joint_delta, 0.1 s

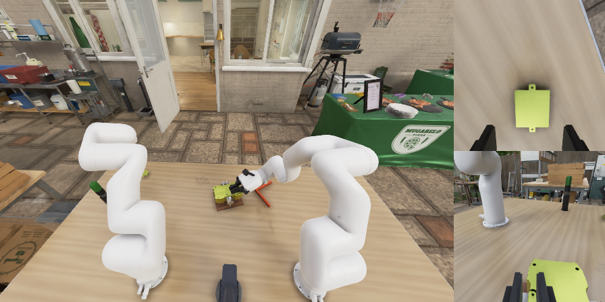R joints 13 27 0 123 74 85 -151, 403 -12 126, -41 89 -21, 91 42 -1, 14. L joints -2 38 -34 93 24 56 19, 580 623 92, -1 0 -100, 89 -45 -1, 66. Camera -76 4 816, 75 4 -66, 5 -100 0

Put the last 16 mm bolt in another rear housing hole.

R498480492510488499547497
